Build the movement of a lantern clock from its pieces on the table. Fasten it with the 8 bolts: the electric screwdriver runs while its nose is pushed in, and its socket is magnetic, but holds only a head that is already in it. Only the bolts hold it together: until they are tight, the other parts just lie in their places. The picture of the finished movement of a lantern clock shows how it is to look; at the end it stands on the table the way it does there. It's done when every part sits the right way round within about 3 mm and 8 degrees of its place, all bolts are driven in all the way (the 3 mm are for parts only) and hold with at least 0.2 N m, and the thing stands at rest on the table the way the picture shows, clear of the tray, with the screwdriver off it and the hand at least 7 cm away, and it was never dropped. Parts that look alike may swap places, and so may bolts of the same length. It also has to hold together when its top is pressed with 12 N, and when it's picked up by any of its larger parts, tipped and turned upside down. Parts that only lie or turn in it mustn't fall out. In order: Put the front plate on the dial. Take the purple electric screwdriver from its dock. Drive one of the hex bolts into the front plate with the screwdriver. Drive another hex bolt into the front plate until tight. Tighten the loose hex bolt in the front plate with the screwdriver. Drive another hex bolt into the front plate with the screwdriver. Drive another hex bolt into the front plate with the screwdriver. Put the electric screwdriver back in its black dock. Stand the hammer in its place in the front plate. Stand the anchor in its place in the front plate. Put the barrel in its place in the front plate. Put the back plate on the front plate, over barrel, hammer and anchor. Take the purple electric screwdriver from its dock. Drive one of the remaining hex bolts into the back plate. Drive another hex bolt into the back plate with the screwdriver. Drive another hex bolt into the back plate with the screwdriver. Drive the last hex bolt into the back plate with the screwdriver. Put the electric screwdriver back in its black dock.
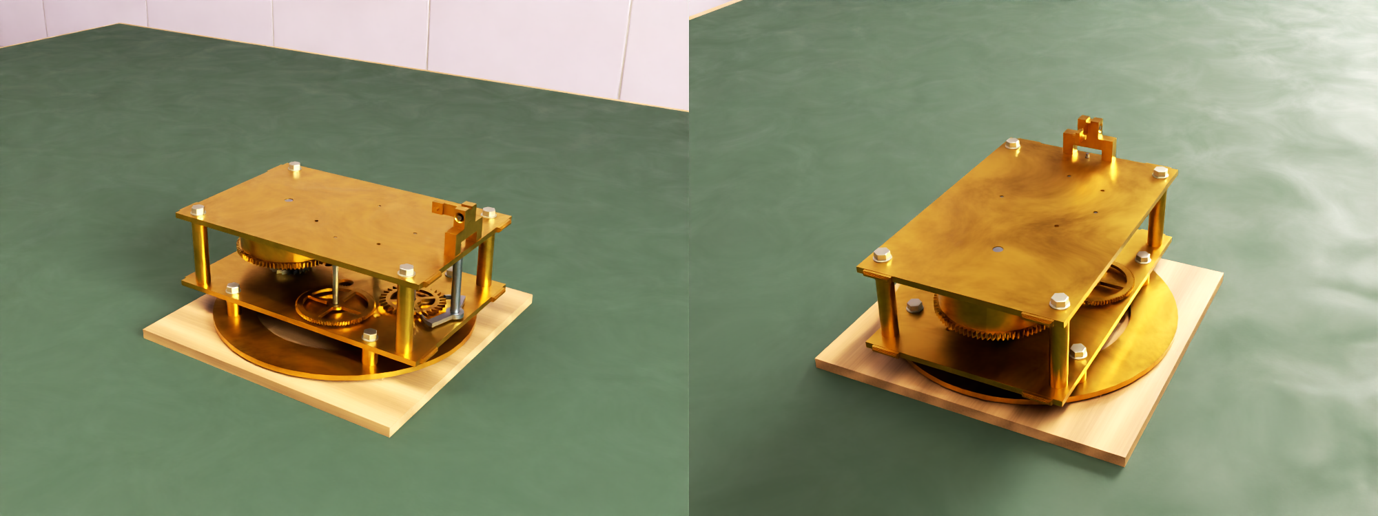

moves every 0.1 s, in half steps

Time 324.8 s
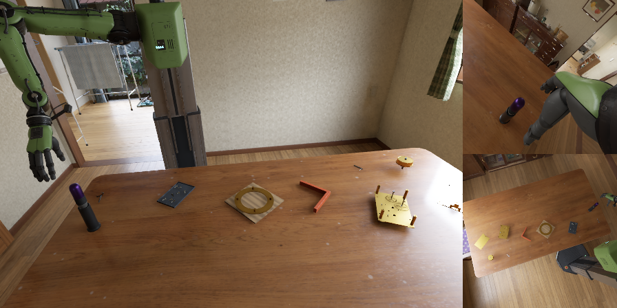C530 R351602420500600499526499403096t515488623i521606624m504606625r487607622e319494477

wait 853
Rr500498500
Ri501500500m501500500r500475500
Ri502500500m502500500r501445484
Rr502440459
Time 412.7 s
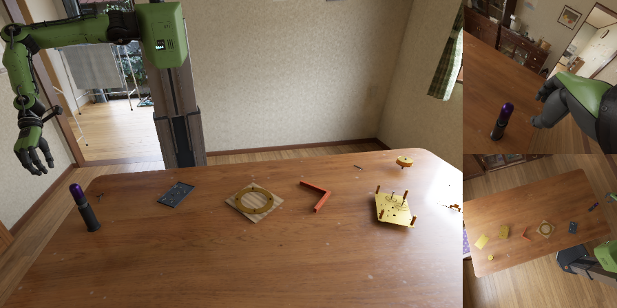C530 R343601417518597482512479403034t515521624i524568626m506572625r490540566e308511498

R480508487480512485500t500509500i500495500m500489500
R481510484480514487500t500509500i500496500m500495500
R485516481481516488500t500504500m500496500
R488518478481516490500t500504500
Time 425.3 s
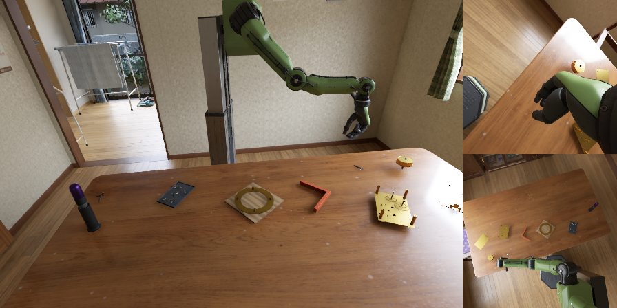C530 R631630502441579486580560503016t515531624i524563625m506563625r490540566e573569523

B577495433
R500500498500500500500 B575495433
R498500500 B575495434
R498500500 B574495435
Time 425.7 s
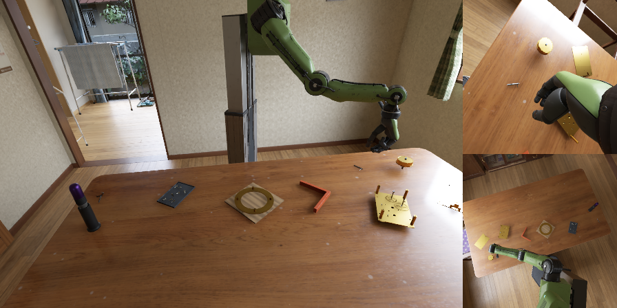C530 R641630469439579498579560487016t515531624i524563625m506563625r490540566e589569502

R502500501 B572495437
R504500501500498500500 B569495439
R505500505 B567496442
R506498507501498498500 B564496445
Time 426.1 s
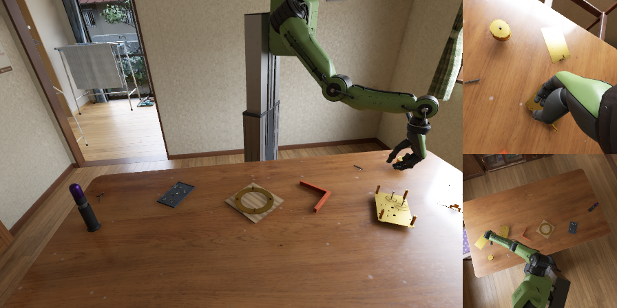C530 R646630439440579509575560473016t515531624i524563625m506563625r490540566e600569481

R510498506501496498500 B560496448
R507498504 B556497451
R510498508501496498500 B551497456
R513498509 B547497459
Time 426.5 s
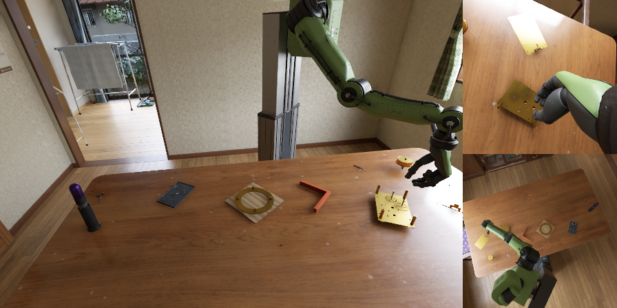C530 R647630414442580517572560464016t515531624i524563625m506563625r490540566e607568462

R514498507501496498500 B542498464
R517498508501496498500 B537498471
R519500510501496498500 B531499475
R519498510501496498500 B526499480
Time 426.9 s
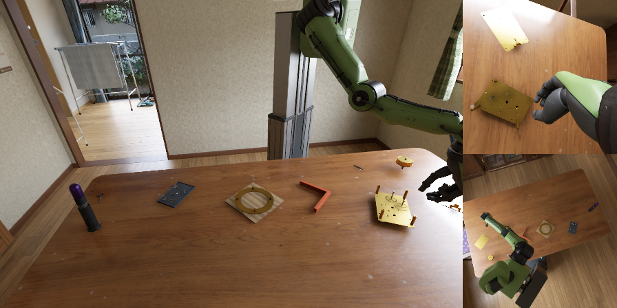C530 R648630398445580522570559460016t515531624i524563625m506563625r490540566e611567449

R521498511501494498500 B520499486
R521498509501494498500 B514499490
R521498509501496498500 B508499495
R517498510501496498500
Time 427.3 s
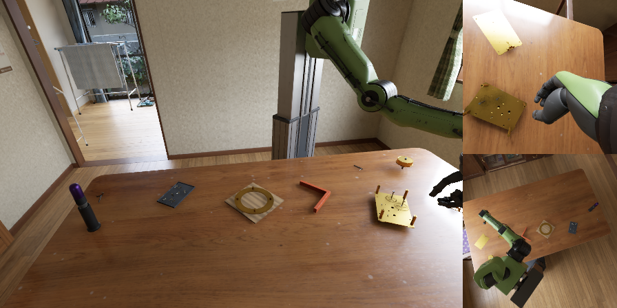C530 R652630393446581523571559461016t515531624i524563625m506563625r490540566e616565443

R515498509
hold
hold
hold
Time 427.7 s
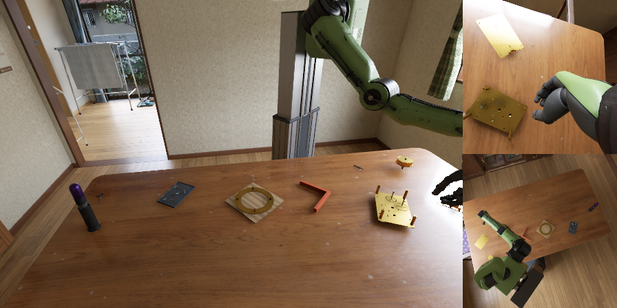C530 R654630394446581523572558462016t515531624i524563625m506563625r490540566e617564443

R502500500500498500500
R502500501
hold
R502500501
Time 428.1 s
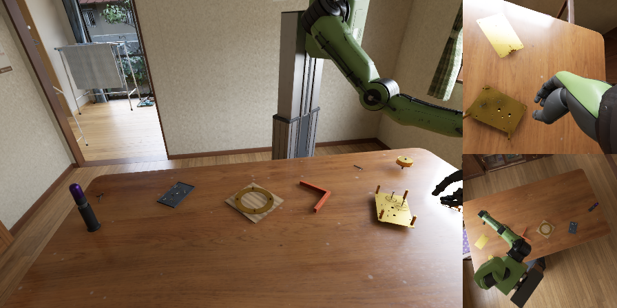C530 R654630394446581522572558462016t515531624i524563625m506563625r490540566e617564443

R502500501
R500500500 B500500500
hold
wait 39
R499504502500502500500
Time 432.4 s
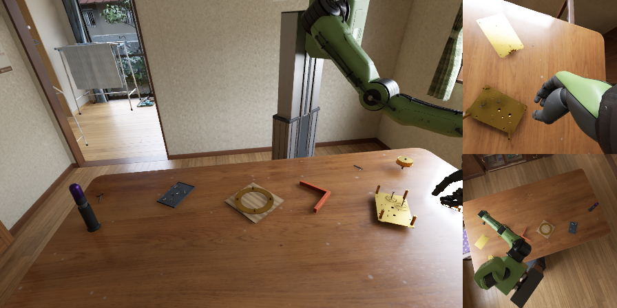C530 R654630394446581523572558462016t515531624i524563625m506563625r490540566e617564444

R500512508500502498500
R506524517500502498500
R515534525501502496500
R518542537501498496500
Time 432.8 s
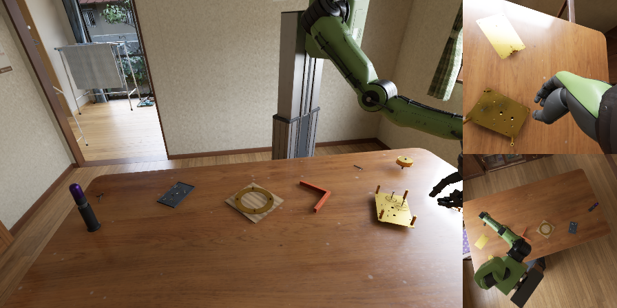C530 R655635397448582523573557461016t515531624i524563625m506563625r490540566e617566446

R520546544503494495500
R517542543503490497500
R513534534504492499500
R505522521502494500500
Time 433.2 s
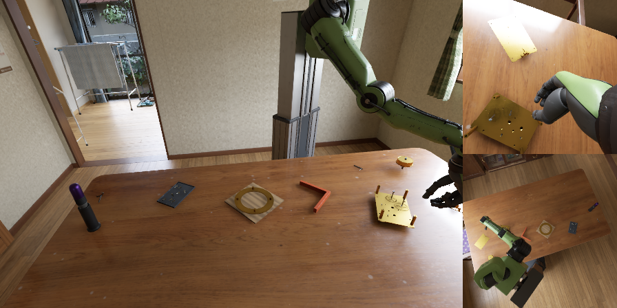C530 R658643405448583523576556467016t515531624i524563625m506563625r490540566e618568450

R503512514502496500500
hold
hold
hold
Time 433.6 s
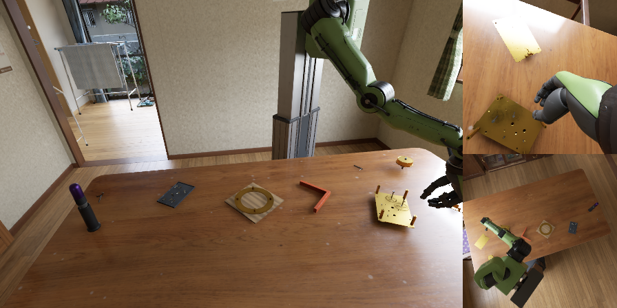C530 R659645407448583522576556468016t515531624i524563625m506563625r490540566e619569451

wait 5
R500502500
R500514500e500514500
R500530500e500532500
R500542500e499548502
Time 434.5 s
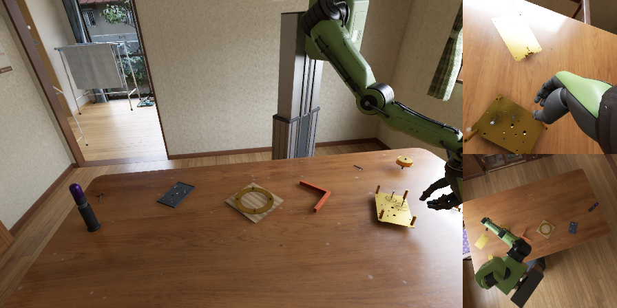C530 R659648407448583522576556468016t515531624i524563625m506563625r490540566e619572450

R500544500e499548502
R500538500e500540500
R500522500
hold
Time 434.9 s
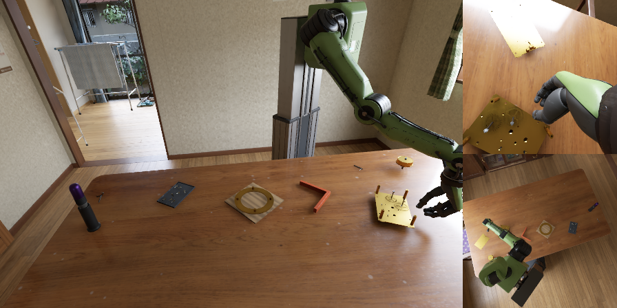C530 R659656407448582523576557469016t515531624i524563625m506563625r490540566e619580451

hold
hold
hold
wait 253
R500502502t500498500i500502500m500502500
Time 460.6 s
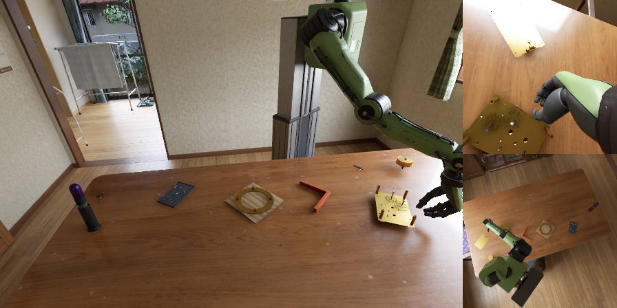C530 R659656407448583522576556468016t515531624i524563625m506563625r490540566e619579450

R499506504
R496512509
R494520516
R491526521
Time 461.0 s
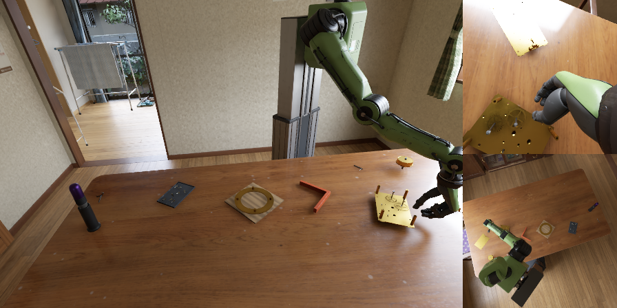C530 R658659409448583523576556469020t515530624i524564625m506564625r490540566e618580452

R487528522502500501500
R484522519503500503500
R481514513505500505500
R480508509505500505500
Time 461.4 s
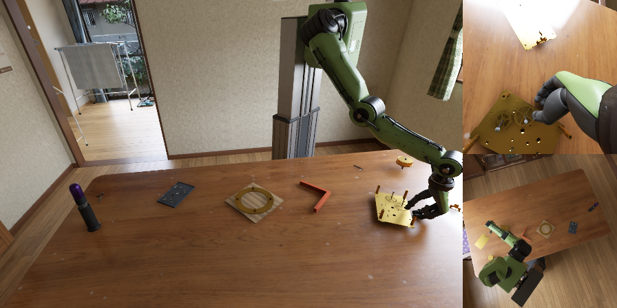C530 R654663413446581525575559470020t515530624i524564625m506564625r490540566e617583454

R479502507505500505500
R480502509505500505500
R482500509503500505500
R484500508503500505500
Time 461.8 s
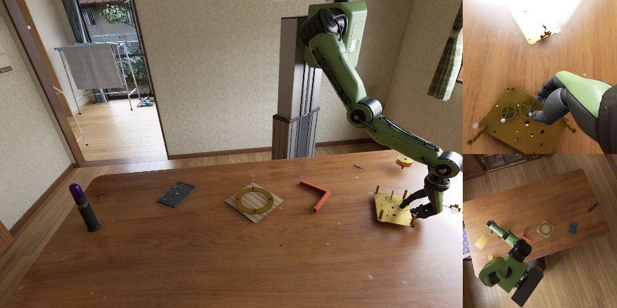C530 R650663415444578527573562472020t515530624i524565625m506564625r490540566e615584454

R485498506503500503500
R487498505503500503500
R489498505503500503500
R491498504503500503500
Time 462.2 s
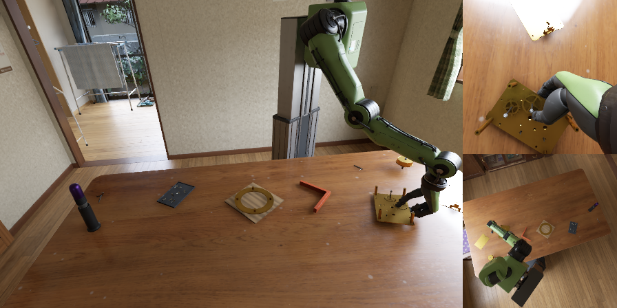C530 R648662416442576529571565473020t515530624i524565625m506564625r490540566e613585455

R494498501
R496498501
hold
hold
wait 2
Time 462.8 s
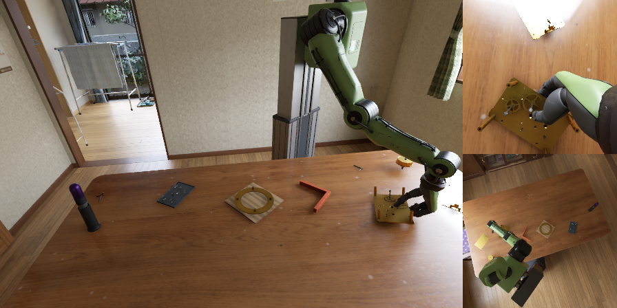C530 R647662416441576529571565474020t515530624i524565625m506564625r490540566e613586456

hold
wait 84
Rt500506500i500495500m500495500
hold
Ri500495500m500495500
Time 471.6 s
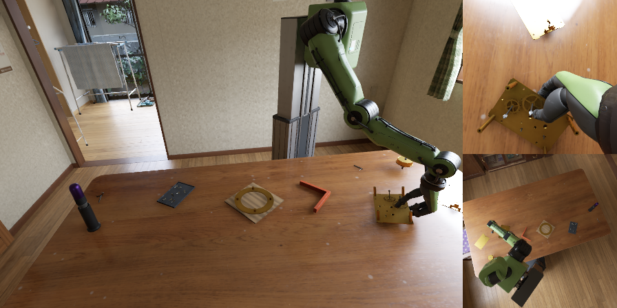C530 R647662416441576529571565474012t515533625i524561626m506560625r490540566e613586455

Rt501500500i500495500m500495500
Ri500499500m500495500
Rm500495500
Rt500501500m500494500
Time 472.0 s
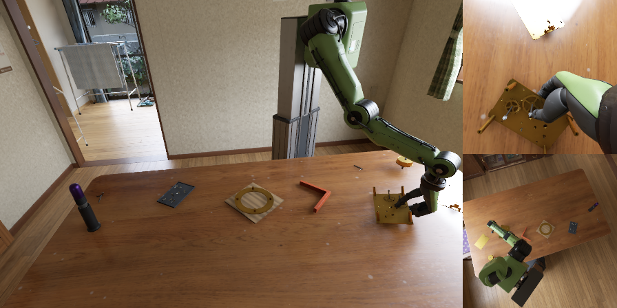C530 R647662416441576529571565474010t515532625i524559626m506555626r490540566e613586455

Rt500505499i500497499m500498499
Rt501514496i499492498m500495497r500500498
Rt502523491i498489496m499492494r500500497
Rt503524490i498489496m499490494
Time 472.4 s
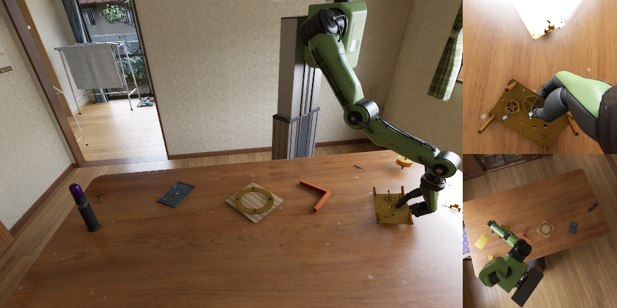C530 R647662416441575529571565474003t516537623i524556625m506554625r490540564e613586455

Rt502523491m499489494r500500497
Rt500519492i498489496r500500497
Rm499488494
Rr500500497
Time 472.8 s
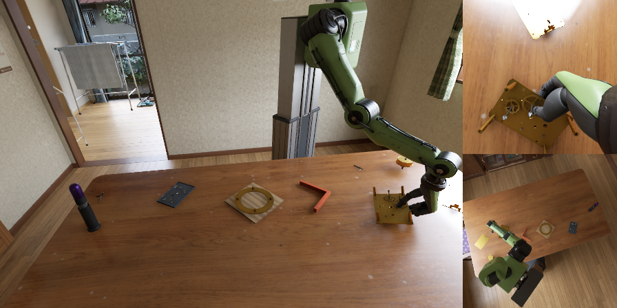C530 R647662416441575529571566474001t518538623i524556625m508553625r490540561e613585455

hold
Rt499519492r500501497
Rm497489493
Rt498519492r500501498
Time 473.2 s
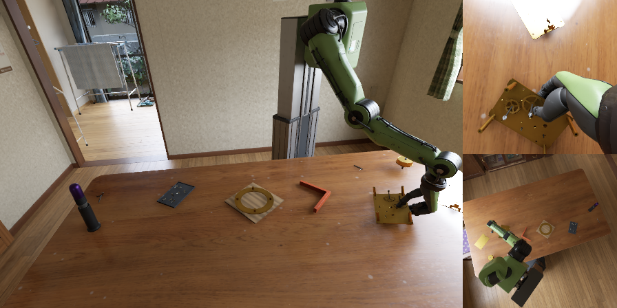C530 R647662416441575529571566474001t517538623i524556625m506553625r490541557e613585455

Rr500501499
hold
Rr500501499
R500500502r499501499
R499496502
R497492503500500500500t498518492
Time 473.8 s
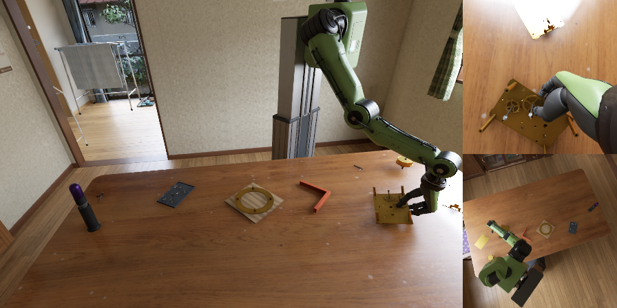C530 R647661416441575530570566474001t517538623i524555625m505553625r489543556e613586455

R495488503
R495480505t498518493
R493478506500498502500
R493478506
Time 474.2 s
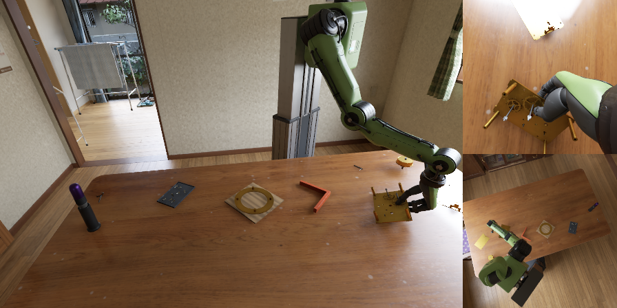C530 R645658417441575530570566474000t515539623i523554624m505553624r489543556e611588457

R491480506502500501500i498492497
R491482504
R488484503503500503500
R487484505
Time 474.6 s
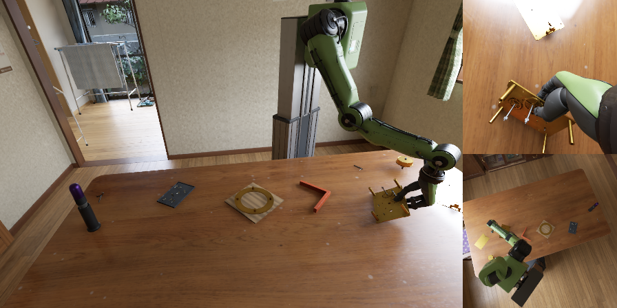C530 R643655418439573531569568475000t515538623i523554624m505553624r489543556e609589459

R487484505
R487486505500500502500
R485486506
R485486506501500504500
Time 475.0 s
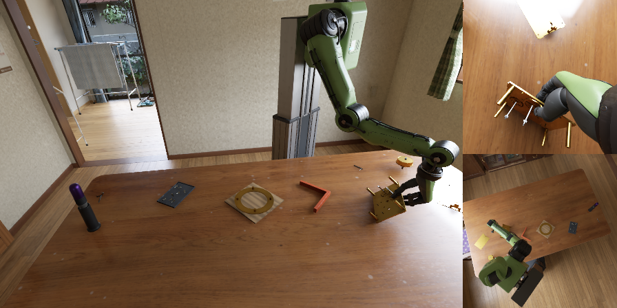C530 R641652419439573531569569475000t514538623i523554624m505553624r489543556e607591460

R485486506t500519492
R490484502
R496484501
R500484498
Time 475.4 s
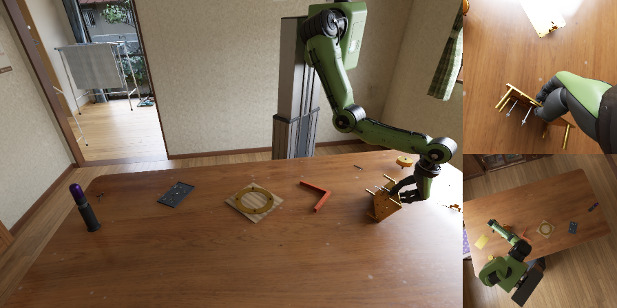C530 R638649420438572531568569476001t514538623i523554625m505553624r489543556e606592461

R502488500
hold
R500496500500500502500i499491496
R500496498
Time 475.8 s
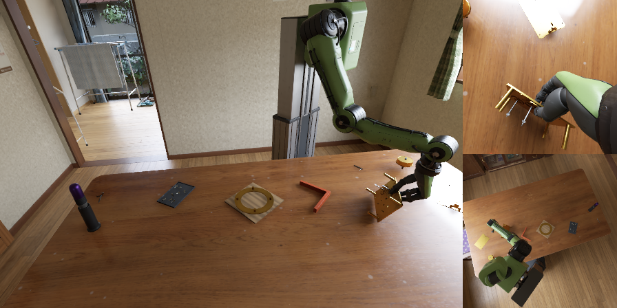C530 R639648420438572532568569476001t514538623i523554624m505553624r489543556e606592461

hold
hold
hold
hold
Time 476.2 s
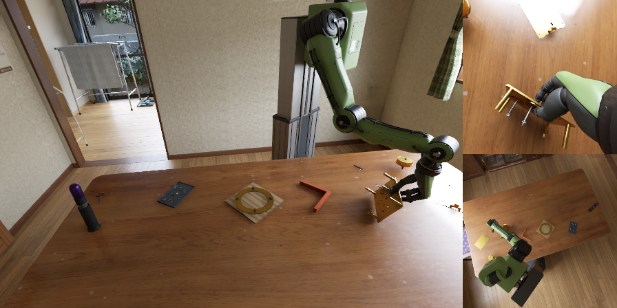C530 R639648419438571532568570476001t514538623i524554624m505553624r489543556e606592461

hold
R500494500
R500484500e500490500
R500468500e500474500
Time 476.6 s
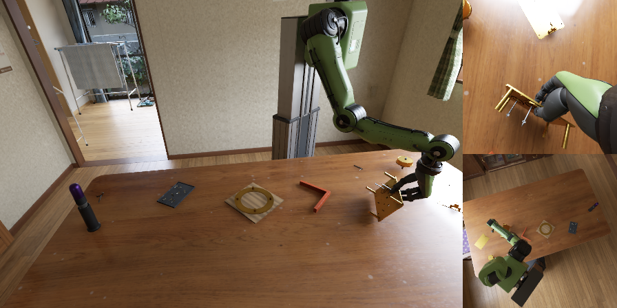C530 R639646419438572532568570476001t514538623i524554624m505554624r489543556e606591461

R500452500e500456500
R498442500e500442500
R500436500e500434500
R500432500i497491496e500426500
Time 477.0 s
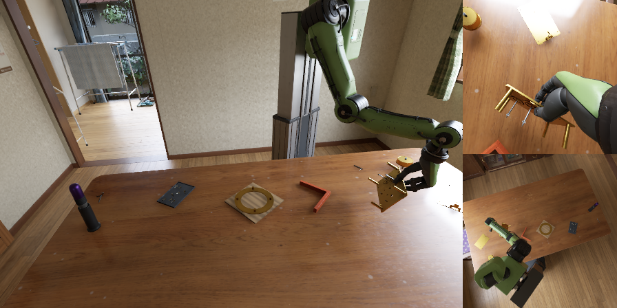C530 R639634419438571532568570476001t514538623i524554624m505554624r489543556e606582461

R500432500e500422500
R498440500e498420500
R498450500e498424500
R498464500e498434500
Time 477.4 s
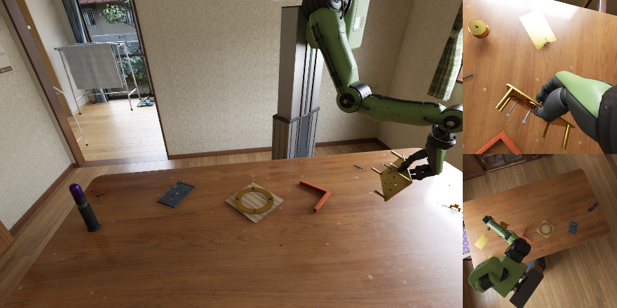C530 R639623419437571532567570476001t514538623i523554624m505553624r489543556e606572461

R498480500e498452500
hold
hold
R500498500
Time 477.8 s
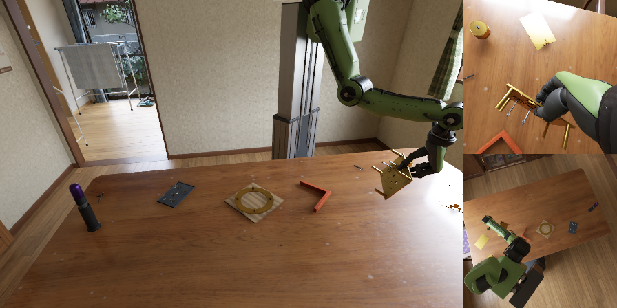C530 R638622420438571532568570476001t514538623i523554624m505554624r489543556e606566461

hold
hold
hold
hold
Rt500519492
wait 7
Rm501489495
hold
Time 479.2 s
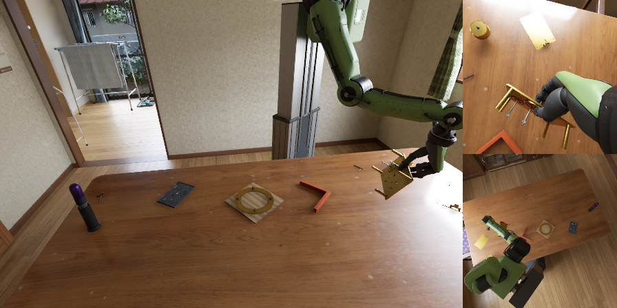C530 R639622419438571532568570476001t514538623i523554624m505554625r489543556e606566461

hold
hold
hold
hold
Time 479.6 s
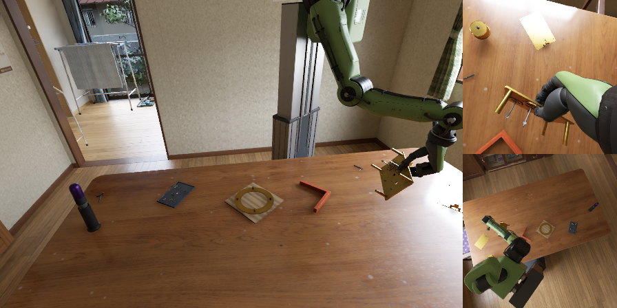C530 R639622419438571532568570476001t514538623i523553624m508554625r489543556e606566461

hold
hold
hold
hold
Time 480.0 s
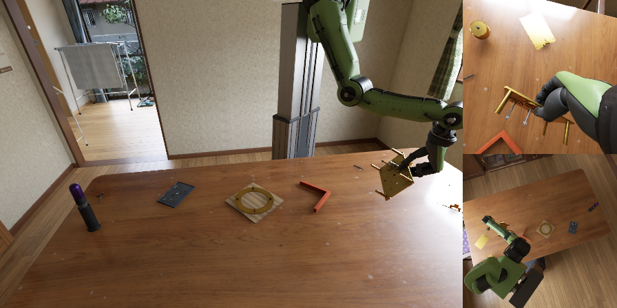C530 R639622419438571532568570476000t514538623i523553624m508554625r489543556e606566461

hold
Rm497488494
Rt501518493
hold
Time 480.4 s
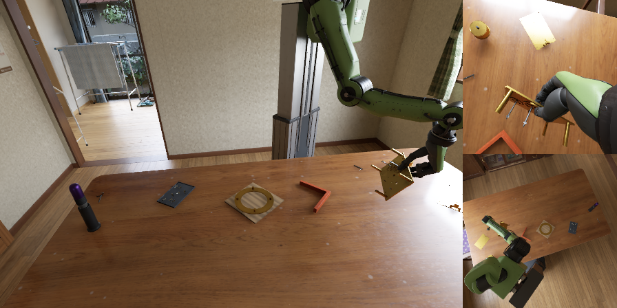C530 R639622419438571532568570476000t513538623i522553624m505554625r489543556e606566461

Rm500488493
hold
hold
hold
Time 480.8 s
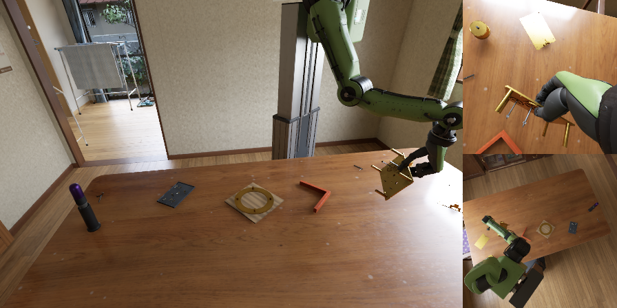C530 R639622419438571532568570476001t514538624i522553624m507554625r489543556e606566461

Ri499492497
Rt502519492
hold
hold
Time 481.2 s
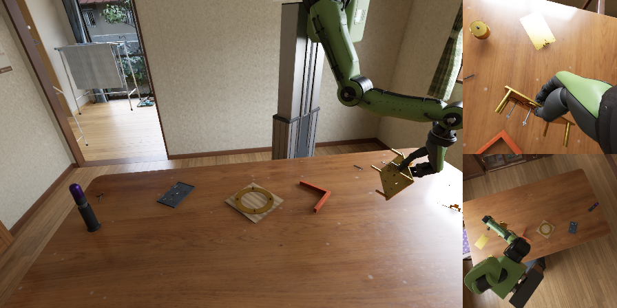C530 R639622419438571532568570476000t514538623i523553624m507554625r489543556e606566461

hold
hold
hold
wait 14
Rt502518492
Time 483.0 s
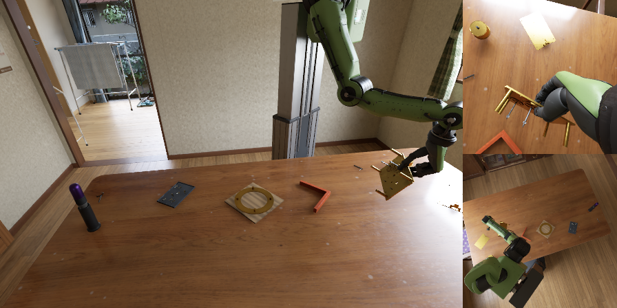C530 R639622419438571532568570476000t514538623i523553624m507554625r489543556e606566461

hold
hold
Rt502518493
hold
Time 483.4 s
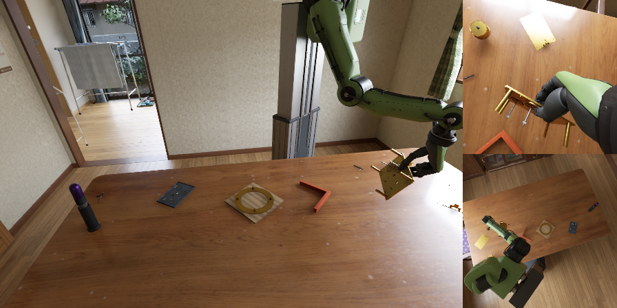C530 R639622419438571532568570476000t515538623i523553624m507554625r489543556e606566461

hold
hold
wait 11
Ri499493497
Rt502517494
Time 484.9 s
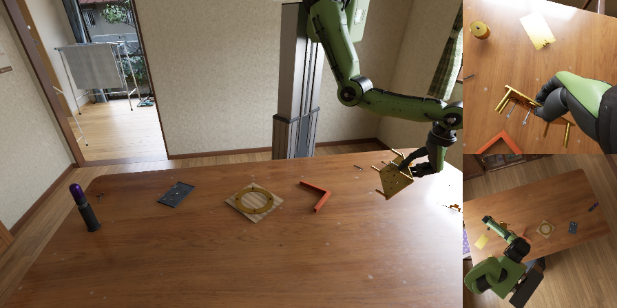C530 R639622419438571532568570476001t515538623i523553624m507554625r489543556e606566461

hold
hold
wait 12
Rt502517493
hold
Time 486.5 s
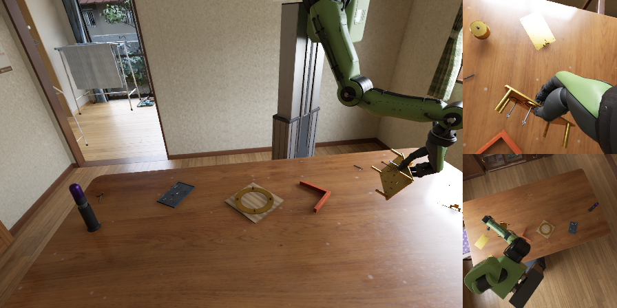C530 R639622419438571532568570476001t515538624i524553624m507554625r489543556e606566461

hold
hold
hold
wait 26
R499500496
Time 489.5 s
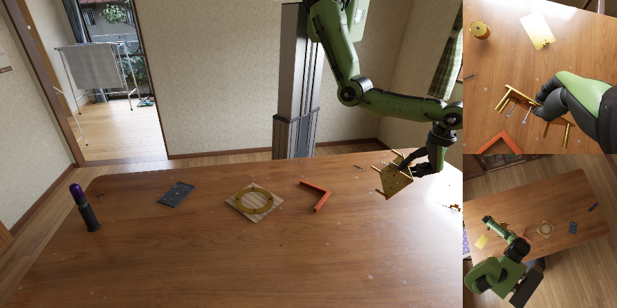C530 R639622419438571532568570476001t515538624i524553624m507554625r489543556e606566461

R498502492500502502500
R494508483499506502500
R490516476497508505500
R483524467495510505500
